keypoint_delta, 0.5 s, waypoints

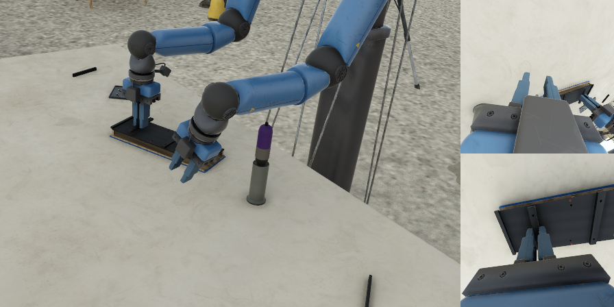R -186 687 1393, 0 100 0, 87 0 -49, 10. L -50 642 1072, -32 91 26, -70 -41 58, 30. Base. Camera 735, 5 48 88, 100 -9 0

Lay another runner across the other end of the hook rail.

R500504500509501495491501505 L566498416513518469525504476 B500500500
